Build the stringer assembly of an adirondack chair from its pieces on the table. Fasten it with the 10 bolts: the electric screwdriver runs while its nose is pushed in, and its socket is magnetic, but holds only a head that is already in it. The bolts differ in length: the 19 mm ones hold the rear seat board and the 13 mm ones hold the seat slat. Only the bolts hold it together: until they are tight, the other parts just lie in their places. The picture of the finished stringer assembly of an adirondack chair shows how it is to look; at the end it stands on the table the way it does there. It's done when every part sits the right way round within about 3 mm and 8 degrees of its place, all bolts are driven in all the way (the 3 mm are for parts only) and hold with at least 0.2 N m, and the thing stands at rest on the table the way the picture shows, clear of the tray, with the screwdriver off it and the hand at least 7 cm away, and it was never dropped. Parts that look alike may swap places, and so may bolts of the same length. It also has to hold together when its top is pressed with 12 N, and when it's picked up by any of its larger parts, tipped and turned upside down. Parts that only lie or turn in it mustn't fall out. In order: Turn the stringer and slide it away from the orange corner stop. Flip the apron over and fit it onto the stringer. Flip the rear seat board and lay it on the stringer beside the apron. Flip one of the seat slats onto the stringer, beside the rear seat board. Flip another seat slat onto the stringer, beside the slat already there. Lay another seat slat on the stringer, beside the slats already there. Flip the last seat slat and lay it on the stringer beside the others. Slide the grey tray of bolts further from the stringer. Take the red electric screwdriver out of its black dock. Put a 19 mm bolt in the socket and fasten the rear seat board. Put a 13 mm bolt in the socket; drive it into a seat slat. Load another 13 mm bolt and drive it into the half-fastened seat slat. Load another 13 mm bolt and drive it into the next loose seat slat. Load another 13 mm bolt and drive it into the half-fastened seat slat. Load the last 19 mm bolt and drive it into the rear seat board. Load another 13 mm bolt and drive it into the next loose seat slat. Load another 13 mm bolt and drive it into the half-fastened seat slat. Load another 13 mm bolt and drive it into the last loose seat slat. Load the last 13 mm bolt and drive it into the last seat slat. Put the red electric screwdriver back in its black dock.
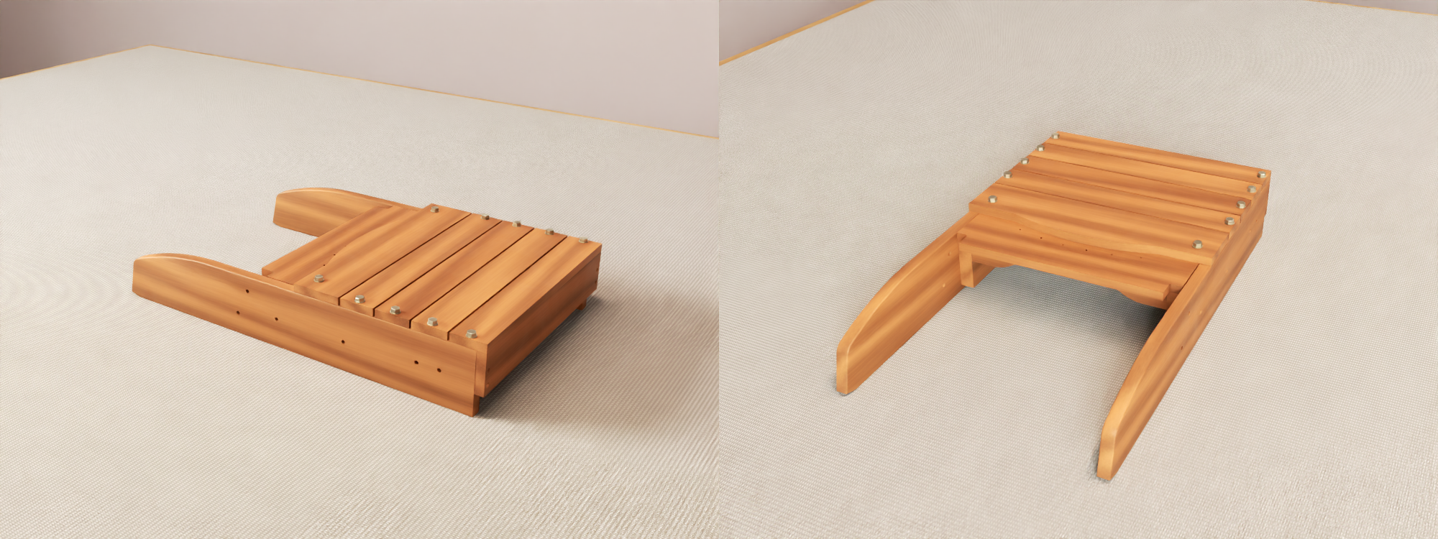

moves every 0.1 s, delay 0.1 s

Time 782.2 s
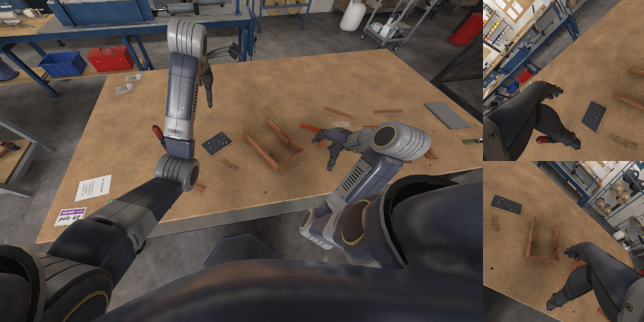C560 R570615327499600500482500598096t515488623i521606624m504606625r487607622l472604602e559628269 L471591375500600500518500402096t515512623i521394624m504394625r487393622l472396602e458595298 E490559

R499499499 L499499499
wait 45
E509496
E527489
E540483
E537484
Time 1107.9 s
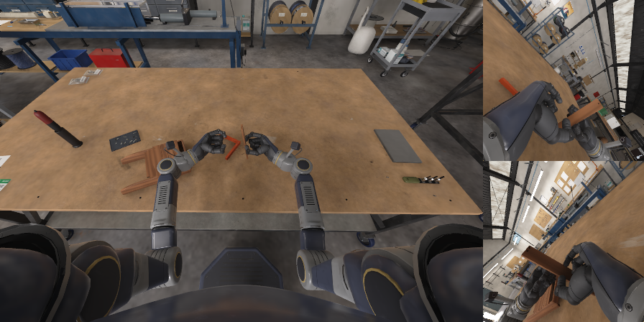C555 R504623357400501500500500600011t517529606i518565608m506545562r490543556l479542551e555634254 L490619357600493501501500400021t517479607i517428608m506456574r490460566l479461559e449634254 E500555

L513499499
Ri501489494
hold
hold
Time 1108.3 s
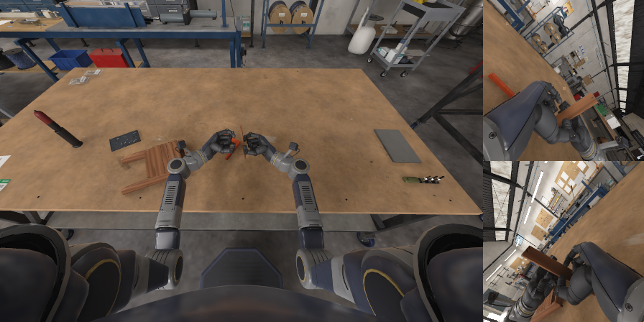C555 R502624357400499499499500600011t517529606i518565608m506545562r490543556l479542551e554634254 L497619358600493501501500400021t517479607i517428608m506456574r490460566l479461559e449634253 E500555

hold
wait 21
L501499499500500499500
L504499500
L507499500499499498500
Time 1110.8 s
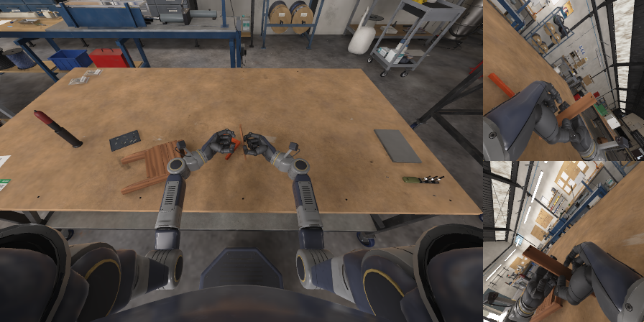C555 R503624357400500499499500600011t517529607i517565608m506545562r490543556l479542551e554634254 L497619358600493501501500400021t517479607i517428608m506456574r490460566l479461559e449634253 E500555

L511498500498499497500
L513498500498499497500
L512498500499499498500
L511498499
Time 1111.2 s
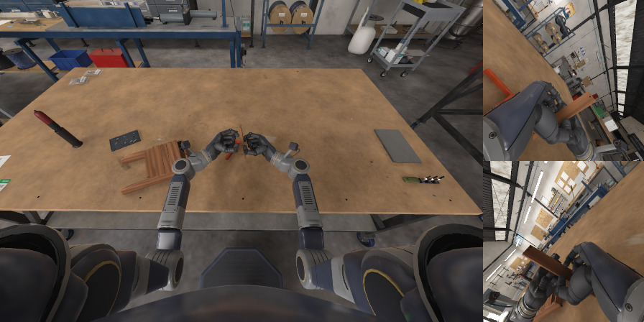C555 R503624357400500499499500600011t517529607i517565608m506545562r490543556l479542551e554634254 L501618358599489502502498400021t517479607i517428608m506456574r490460566l479461559e450634253 E500555

L509498499500500499500
L507498499
L505499499
hold
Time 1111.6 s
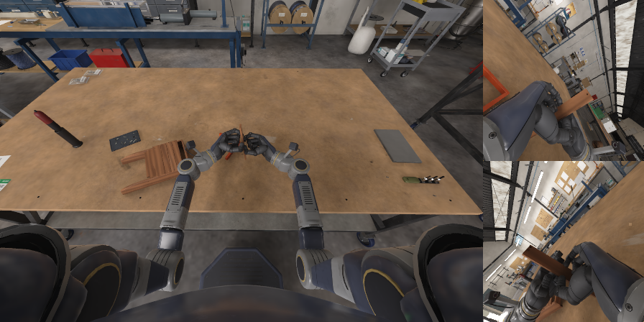C555 R503624357400500499499500600011t517529607i517565608m506545562r490543556l479542551e554634254 L505618358599488502502497400021t517479607i517428608m506456574r490460566l479461559e450634253 E500555

L501499499
hold
L500499499
hold
Lt500497500i500501500
Lt500496499i500504499m500500499r500500499
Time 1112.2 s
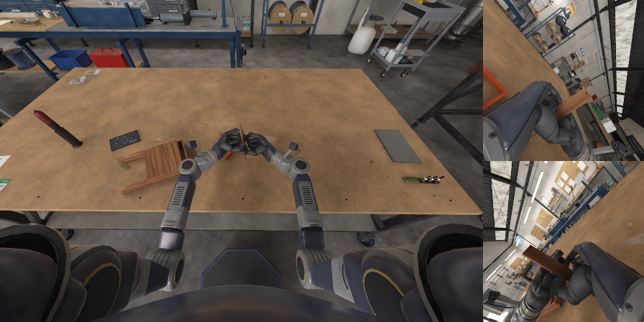C555 R503624357400500499499500600011t517529607i517565608m506545562r490543556l479542551e554634254 L506618358599488502502497400021t517479607i517428608m506456574r490460566l479461559e450634253 E500555

Lt500492498i501508497m500500497r500500497l500500498
Ri502488494 Lt501488496i502512495l500500497
Rt500511495 Lt501489497i502510496m500500497r500500497l501500497
Lt501494499i501505499m500500497r500500497l501499497
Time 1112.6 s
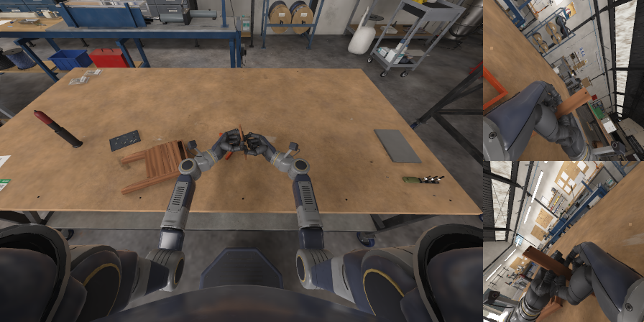C555 R503624357400500499499500600011t517529607i517565608m506545562r490543556l479542551e554634254 L506618358599488502502497400011t517471605i518435605m506456572r490460564l479461557e450634253 E500555

Lt501494498i501505499m500500497
Lt501492497i501508498m500500497r500500497l500500498
Li501508497m500500497r500499497l500500498
Lt501488496i501511496m500500497l500500498
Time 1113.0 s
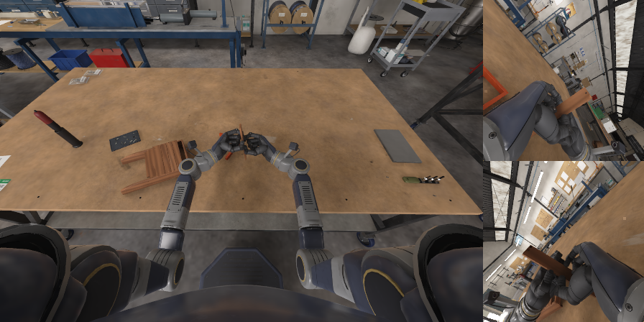C555 R503624357400499499499500600011t517529607i517565608m506545562r490543556l479542551e554634254 L506618358599488503502497400010t517471605i518435606m506456568r490460561l480461554e450634253 E500555

Li502511496m500500497r500499497l500499498
Lm500500497
Lr500499498
Lm500499498l500499499
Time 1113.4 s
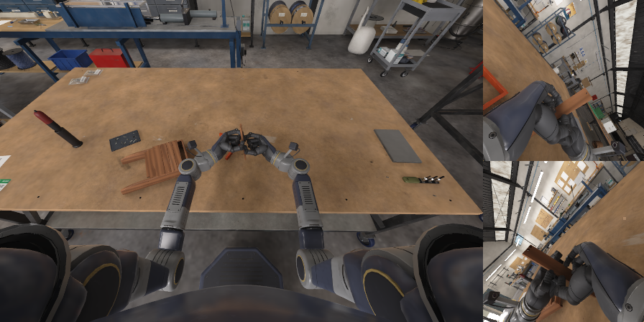C555 R503624357400499499499500600011t517529607i517565608m506545562r490543556l479542551e554634254 L506618358599488503502497400010t517471606i518436607m506456564r490459557l479460552e450634253 E500555

Lr500499499
Lr500499499
Ll500499500
Rt501511495i502490495 Lr500499499
Rt501510495
Rt501508496i502492496
Rt500503499i500497499
Rt500499500i500501500
Rt499498500i499502500
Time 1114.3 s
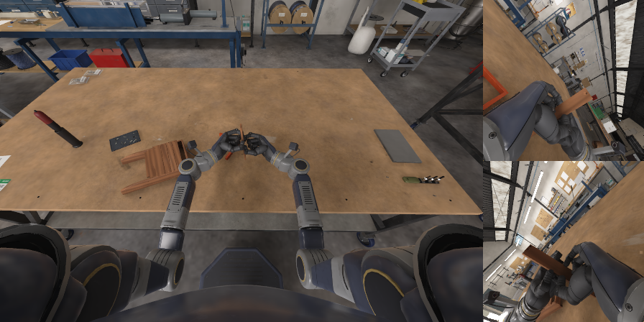C555 R503624357400499499499500600011t518529607i518565608m506545562r490543556l479542551e554634254 L506618358599488503502497400010t517470606i518436607m506455563r490457556l479458551e450634253 E500555

Rt499496501i499504500
Rt499495500i499504500
hold
Rm500499504r500499502l500499501
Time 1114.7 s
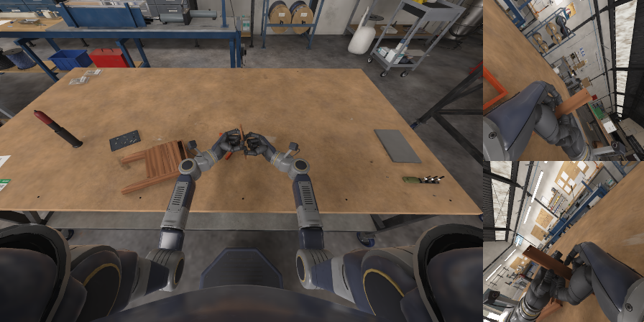C555 R503624357400500499499500600018t517525607i517569608m506545562r490543556l479542551e554634254 L506618358599488503502497400010t517470606i518436607m506455563r490457556l479458551e450634253 E500555

Rt500497500i500503500m500499506r500498506l500499503
Rr500499505l500499503
Rm500500506r500499503l500498506
Rm500500506r500500502l500499503
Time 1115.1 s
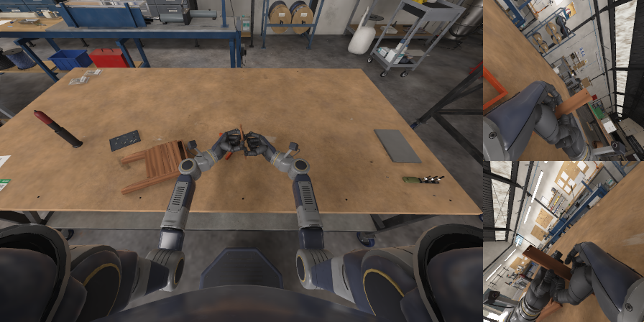C555 R503624357400500499499500600022t517522607i517572608m506544568r490541561l478541554e554634254 L506618358599488503502497400010t517470606i518436607m506455563r490457556l479458551e450634253 E500555

R501499499r500500502l500500503
R506499499r500500502l500500502
R511499499m500500501r500500502l501499502
R518500499r500500502l501499502
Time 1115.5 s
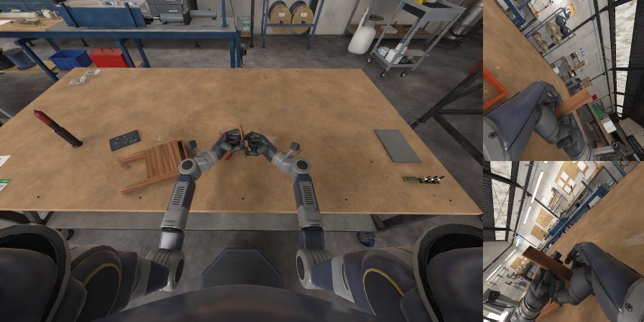C555 R504623357400500499499500600022t517521607i517573608m506544574r490541563l478540558e554634254 L506618358599488503502497400010t517470606i518436607m506455563r490457556l479458551e450634253 E500555

R522500499r500500502
R520499499
R514499499r500499501
R508499499r500499501
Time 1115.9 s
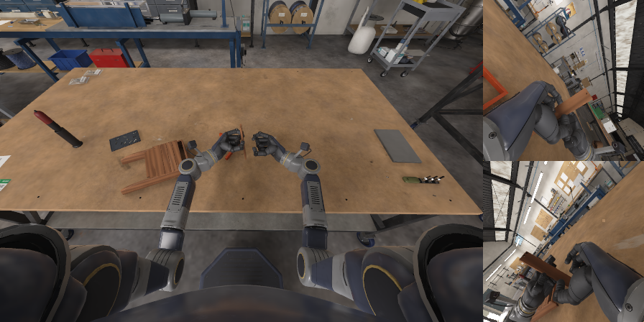C555 R513623357400500499499500600022t517521607i517573608m506544574r490541565l479539560e555634255 L506618358599488503502497400010t517470606i518436607m506455563r490457556l479458551e450634253 E500555

hold
hold
R500500499
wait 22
R500499499
R504497498501500497500
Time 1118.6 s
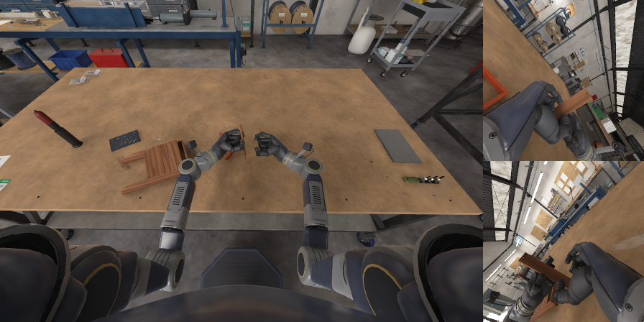C555 R514624357400500499499500600022t517521607i517573608m506544574r490540566l479539560e555634255 L506618358599488503502497400010t517470606i518436607m506455563r490457556l479458551e450634253 E500555

R510495496502501493500
R518492492503503486500
R524489489503504480500
R529486487504504476500 L499499499500500501500
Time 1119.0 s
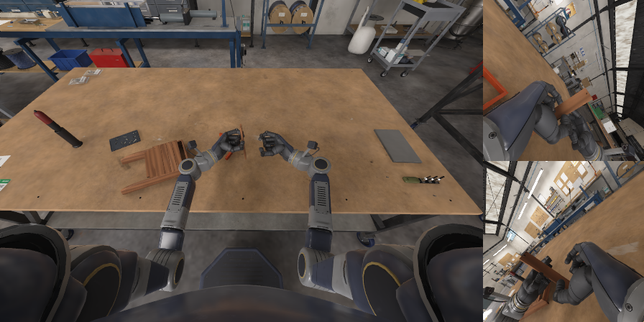C555 R520622355401515502502497600022t517521607i517573608m506544574r490540566l479539560e555634254 L506618358599488502502497400010t517470606i518436607m506455563r490457556l479458551e450634253 E500555

R532484486505504473500 L497500500501501502500
R533484486505504472500 L492501501503503505500
R533484486505505472500 L487503502504505508500
R532484486505505472500 L482504503506508512500
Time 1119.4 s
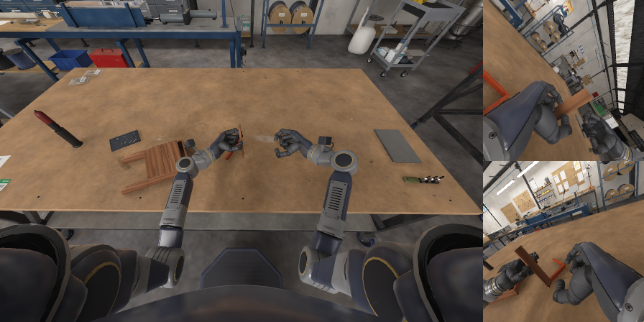C555 R534617350415552512506488599022t517521607i517573608m506544574r490540566l479539560e556634254 L504618359600493499499500400010t517470606i518436607m506455563r490457556l479458551e449634255 E500555

R532485485505504471500 L476505504509510515500e497495525
R532485485505504471500 L473505504510511516500
R531485485505504471500 L474506503509511517500
R530486485505504471500 L474506504509511518500
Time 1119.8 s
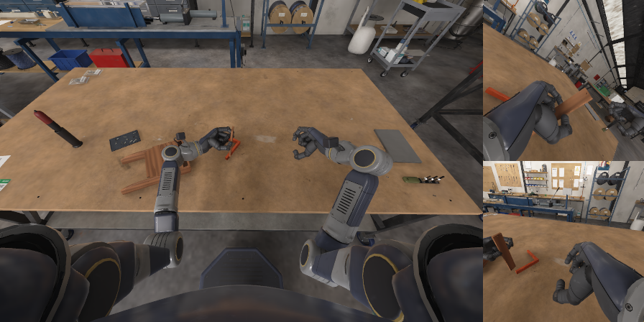C555 R550612344446581523507477597022t517521607i517573608m506544574r490540566l479539560e558633258 L493622360598516485483510402010t517470606i518436607m506455563r490457556l479458551e448632264 E500555

R529487486505504472500 L475505504510511518500
R528488487505504474500 L475505503510511518500
R525489487504504477500 L475506503510511518500
R518492490503503482500 L475506504510511517500
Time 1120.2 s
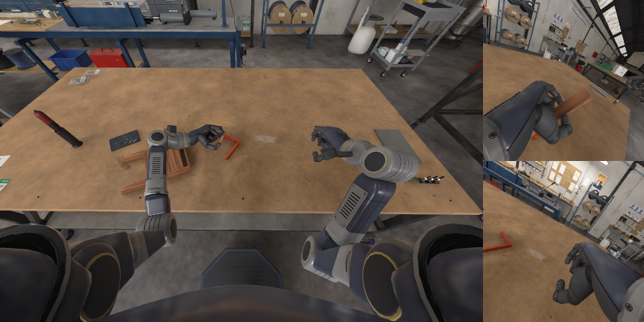C555 R564607339484593532502468595022t517521607i517573608m506544574r490540566l479539560e559633261 L482626361586544474464517408010t517470606i518436607m506455563r490457556l479458551e442627276 E500555

R512495494502501488500 L475505503509511517500
R506497497 L475505503509511518500
R502499498500500499500 L476506503510511518500
L476507502510512518500
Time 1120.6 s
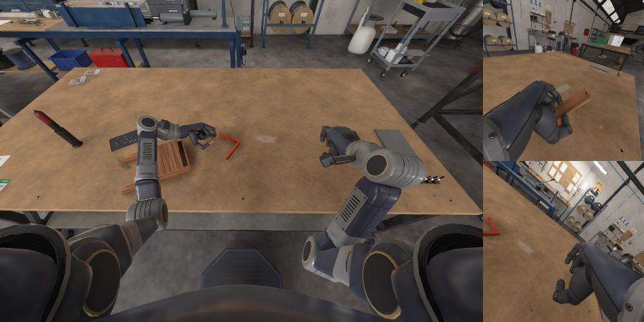C555 R570605337499594535499465594022t517521607i517573608m506544574r490540566l479539560e560633260 L470629363566569469445517418010t517470606i518436607m506455563r490457556l479458551e435621285 E500555

L476507502509512517500
L476506502510511517500
L477507502510511518500
L477507502510511518500
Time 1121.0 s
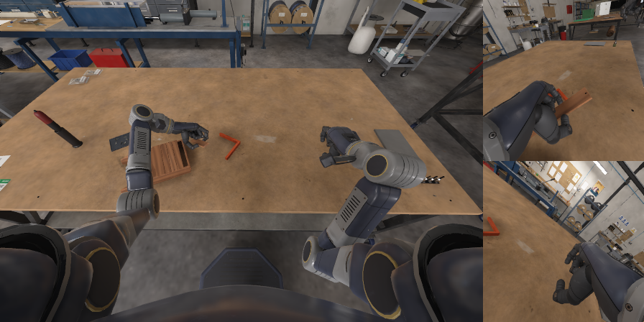C555 R569605337499594535499465594022t517521607i517573608m506544574r490540566l479539560e560633260 L458634364540587471428511432010t517470606i518436607m506455563r490457556l479458551e430615290 E500555

L476507502510511517500
L476508502509511517500
L476508502509510518500
L477508501510511518500
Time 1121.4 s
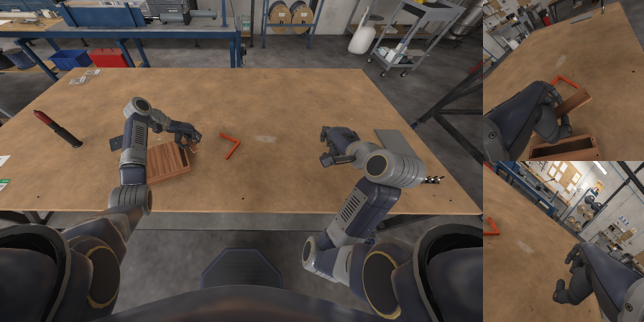C555 R569605337498594535499465594022t517521607i517573608m506544574r490540566l479539560e560633260 L447638366511597480416498446010t517470606i518436607m506455563r490457556l479458551e425612292 E500555

L478509501510511517500
L481512500509509513500
L484516500507508510500
L489520500505506505500
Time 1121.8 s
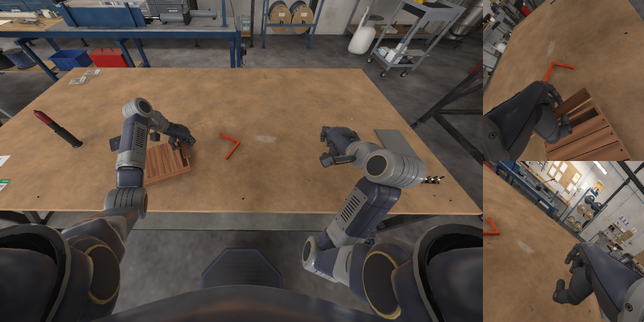C555 R569605337498594535499465594022t517521607i517573608m506544574r490540566l479539560e560633260 L436643367486599494411485458010t517470606i518436607m506455563r490457556l479458551e423612290 E500555

L495522499504504501500
L498518499503502499500
L499512499
L500505499501500499500
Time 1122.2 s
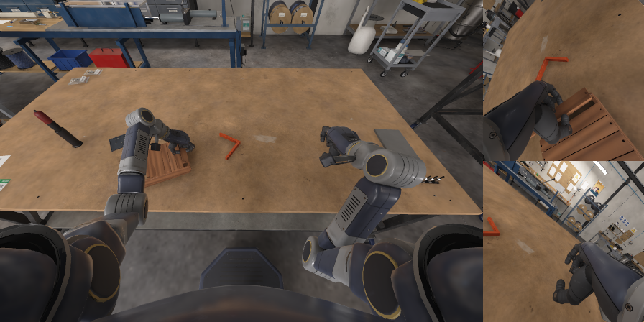C555 R569605337498594535499465594022t517521607i517573608m506544574r490540566l479539560e560633260 L434651367484599500409485462010t517470606i518436607m506455563r490457556l479458551e423615287 E500555

hold
hold
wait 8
Lt502489495
hold
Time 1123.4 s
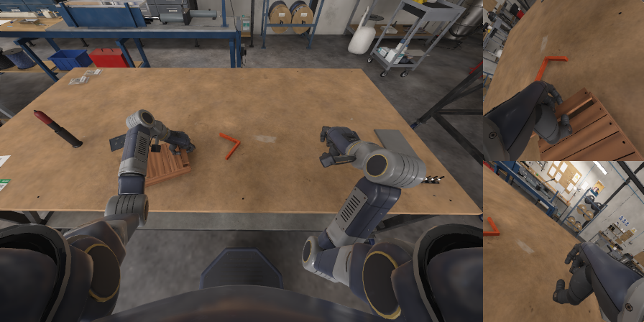C555 R569605337498594535499465594022t517521607i517573608m506544574r490540566l479539560e560633260 L434652367485599500409486462010t517470606i518436607m506455563r490457556l479458551e423615286 E500555

hold
hold
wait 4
Li502511495
L500500499
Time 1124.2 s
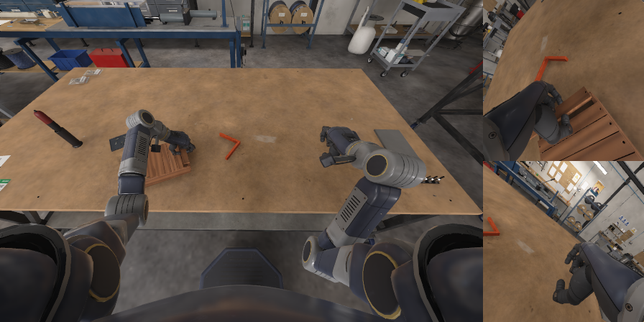C555 R569605337498594535499465594022t517521607i517573608m506544574r490540566l479539560e560633260 L434652367485599500409486462010t518470606i518436607m506455563r490457556l479458551e423615286 E500555

L500502499501499500500t501489496
L500504499
L499506499502498501500
L499507499502498501500
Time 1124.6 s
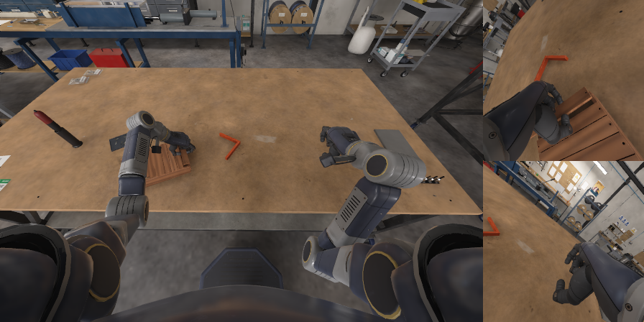C555 R569605337498594535499465594022t517521607i517573608m506544574r490540566l479539560e560633260 L434653367485599501409486461010t518470606i519436607m506455563r490457556l479458551e423616285 E500555

L500505498
L501503499
hold
hold
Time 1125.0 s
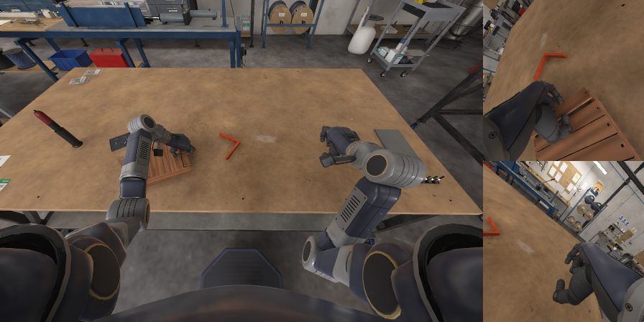C555 R569605337498594535499465594022t517521607i517573608m506544574r490540566l479539560e560633260 L434656367484599502410486459010t518470606i519436607m506455563r490457556l479458551e424617284 E500555

L500499499
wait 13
Lt501488495
hold
hold
L500500499
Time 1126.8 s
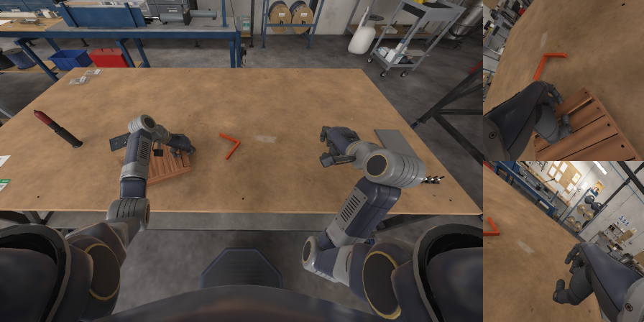C555 R569605337498594535499465594022t517521607i517573608m506544574r490540566l479539560e560633260 L434656367484599502410486459010t517470606i519435607m506455563r490457556l479458551e424617284 E500555

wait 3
L500500499
hold
L500499499
hold
Le506502502
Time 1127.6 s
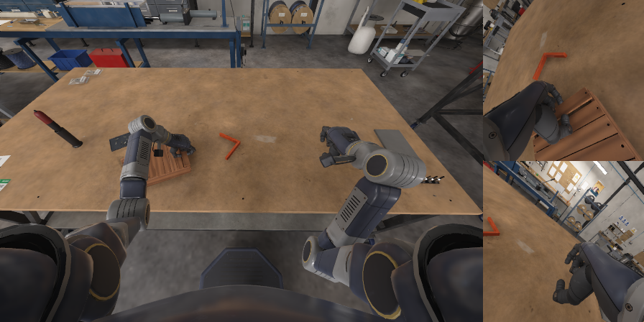C555 R569605337498594535499465594022t517521607i517573608m506544574r490540566l479539560e560633260 L434657367484599502410486459010t517470606i519435607m506455563r490457556l479458551e424617284 E500555

L500499499
hold
hold
hold
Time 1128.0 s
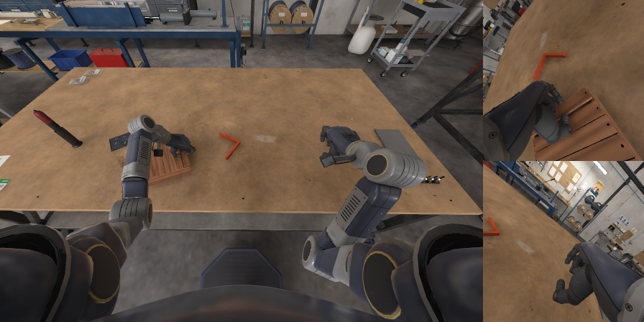C555 R569605337498594535499465594022t517521607i517573608m506544574r490540566l479539560e560633261 L433656367484599502410486459010t517470606i519435607m506455563r490457556l479458551e425618284 E500555

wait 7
Lt500494498i500506498
Lt499500500i500501500
Lt500502500i500499500
Lt500503500i500498499
Lt500504499i500497499
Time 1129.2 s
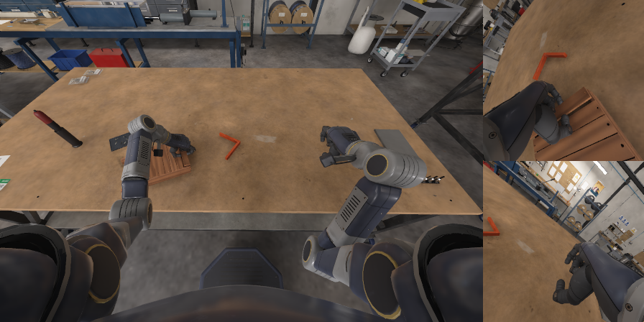C555 R569605337498594535499465594022t517521607i517573608m506544574r490540566l479539560e560633261 L433656367484599502410486459012t517471607i518434608m506455563r490457556l479458551e425618284 E500555

Lt499508500i499492500m500501503r500501502l500501501
Lt499509501i499491500m500501507r500503503l500501503
Lt499506501i498494501m500502507r500502506l500501503
Lm500500506r500501504l500502506
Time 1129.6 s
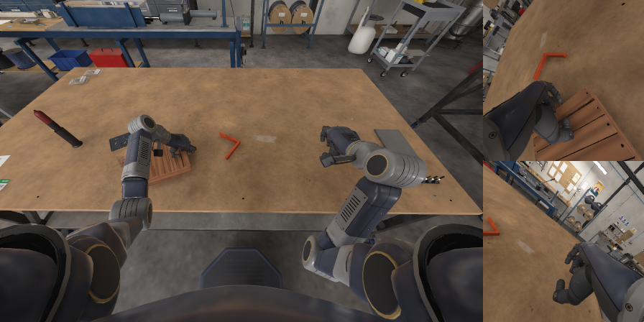C555 R569605337498594535499465594022t517521607i517573608m506544574r490540566l479539560e560633261 L433656367484599502410486459023t516479606i517427607m506456566r490458558l478459552e425618284 E500555

Lm500500505r500500503l500501503
Lr500500502l500500503
Lr500500502l500500502
Lm500500501r500500502
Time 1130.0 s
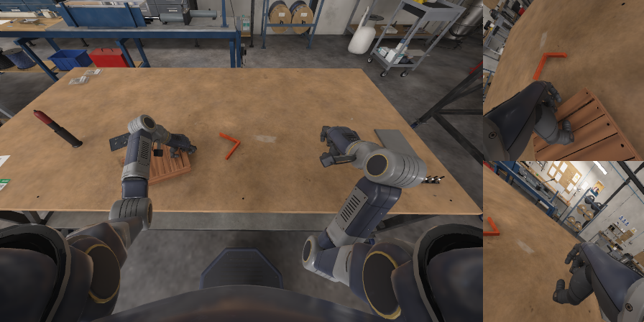C555 R569605337498594535499465594022t517521607i517573608m506544574r490540566l479539560e560633261 L433656367484599502410486459026t516482607i516425608m506457573r490460563l478460557e425618284 E500555

L500498499r500500502
L500497499r500500502l501500501
Lr500500502
hold
hold
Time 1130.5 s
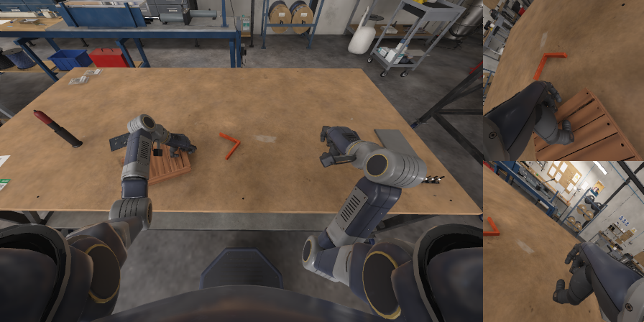C555 R569605337498594535499465594022t517521607i517573608m506544574r490540566l479539560e560633261 L433656367484599502410486459026t516482607i516425608m506457574r490460566l479461559e425617284 E500555

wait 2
L499499498
L497499498
L496500497
L496500497
L497499498
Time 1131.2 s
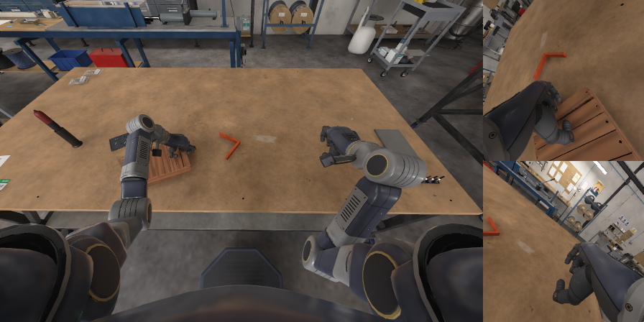C555 R569605337498594535499465594022t517521607i517573608m506544574r490540566l479539560e560633261 L432656367484599502410486459026t516482607i516425608m506457574r490460566l479460559e425618284 E500555

L498499498
L498499498
hold
L498499499
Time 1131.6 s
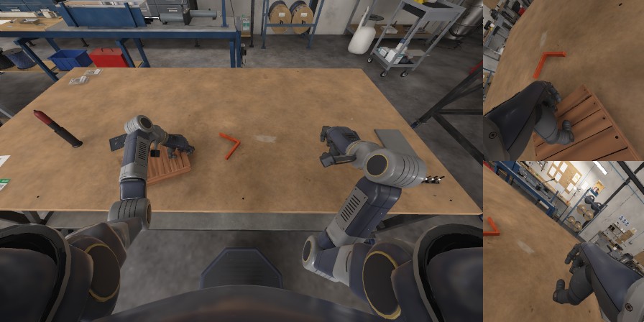C555 R569605337498594535499465594022t517521607i517573608m506544574r490540566l479539560e560633261 L431656366484599502410486459026t516482607i516425608m506457574r490460566l479460559e425618284 E500555

hold
L499499499
hold
hold
hold
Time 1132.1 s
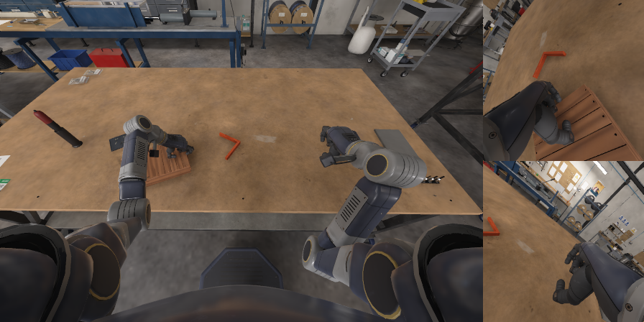C555 R569605337498594535499465594022t517521607i517573608m506544574r490540566l479539560e560633261 L430656366484599502410486459026t516482607i516424608m506457574r490460566l479460559e424618284 E500555

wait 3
Li500501499
hold
L501499499
L503498500
L506495501
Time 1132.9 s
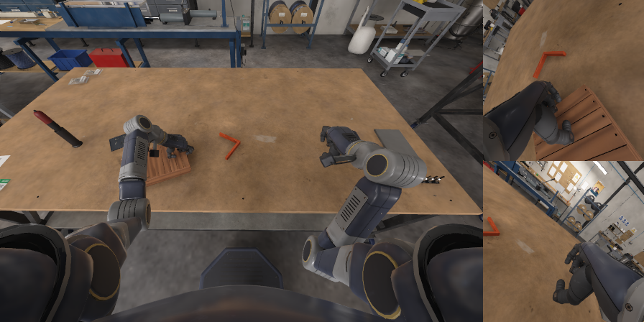C555 R569605337498594535499465594022t517521607i517573608m506544574r490540566l479539560e560633261 L431656366484599502410486459026t516482607i516425607m506457574r490460566l479460559e424618284 E500555

L509492503
L512491504i500500501
L514491505
L519492508
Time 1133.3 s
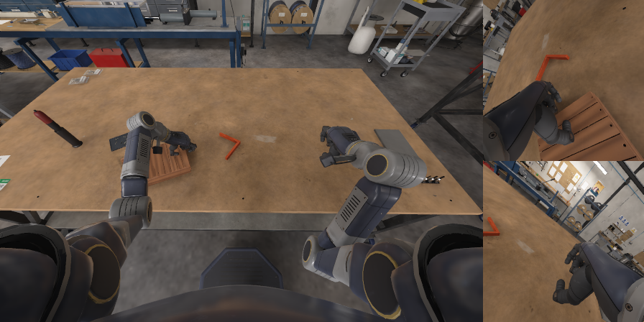C555 R569605337498594535499465594022t517521607i517573608m506544574r490540566l479539560e560633261 L435653368484599502410486459026t516482607i516425607m506457574r490460566l479460559e425617285 E500555

L523493511
L526494512
L525494512
L520495509
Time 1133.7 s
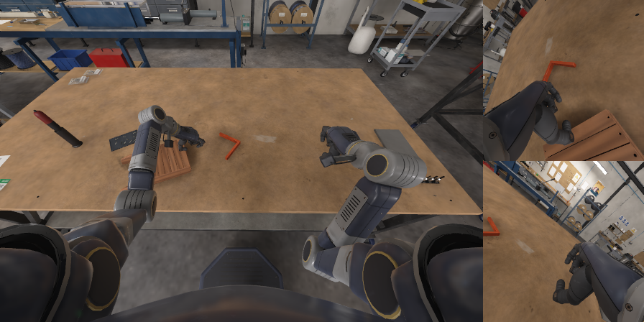C555 R569605337498594535499465594022t517521607i517573608m506544574r490540566l479539560e560633261 L445650373484599502410486459026t516482607i516425608m506457574r490460566l479460559e428615290 E500555

L514496506
L507498502
L502499500
hold
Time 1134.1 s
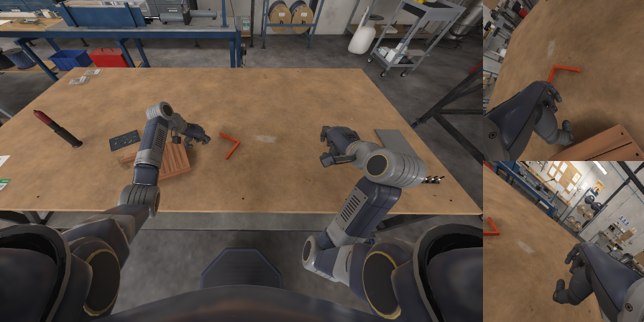C555 R569605337498594535499465594022t517521607i517573608m506544574r490540566l479539560e560633261 L450649376484599502410486459026t516482607i516425608m506457574r490460566l479460559e430613293 E500555

hold
Le507502501
hold
hold
hold
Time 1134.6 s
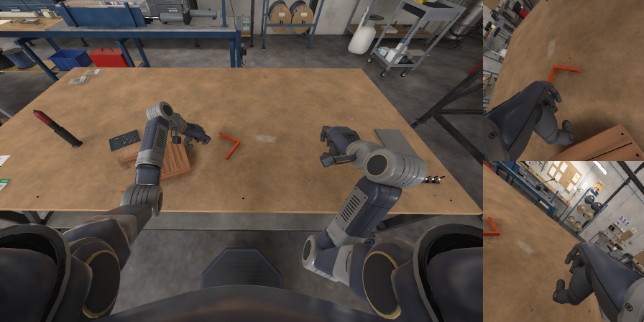C555 R569605337498594535499465594022t517521607i517573608m506544574r490540566l479539560e560633261 L450649376484599502410486459026t516482607i516425608m506457574r490460566l479460559e432613293 E500555

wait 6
L500499499
L499496496501497499500
L497491492502494498500
L494485485504489497500
